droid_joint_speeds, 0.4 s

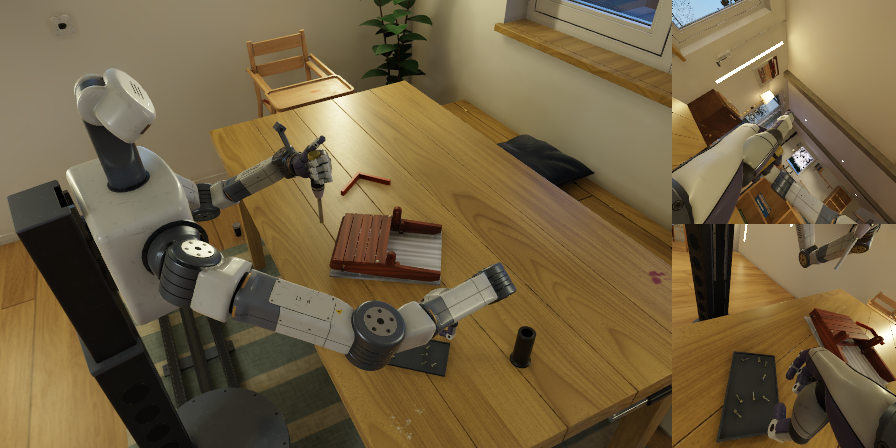R joints 63 46 -69 52 110 -96 -96, 532 -368 62, -21 -4 -98, -21 98 1, 22, tips 17 21 107, 17 73 107, 7 43 74, -10 40 66, -21 39 59. L joints 32 22 -33 108 131 -45 17, 423 -40 398, -64 -73 25, -77 58 -27, 0, tips 68 -94 80, 22 -49 87, 5 -45 83, -11 -42 79, -29 -46 75. Torso joints 681. Base. Camera -34 -925 1037, 39 67 -63, 83 -55 -7

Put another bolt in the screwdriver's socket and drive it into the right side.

[-0.01, -0.02, 0.00, -0.03, -0.01, 0.01, -0.02, 0.77, 0.000, 0.000, 0.000, 0.000, 0.000, 0.000, 0.000, 0.000, 0.000, 0.000, 0.000, 0.000, 0.000, 0.000, 0.000, 0.25, -0.44, -0.40, -0.20, -0.25, 0.24, 0.05, 1.00, 0.000, 0.000, 0.000, 0.000, 0.000, 0.000, 0.000, 0.000, 0.000, 0.000, 0.000, 0.000, 0.000, 0.000, 0.000, 0.001, 0.000, 0.000, 0.000]
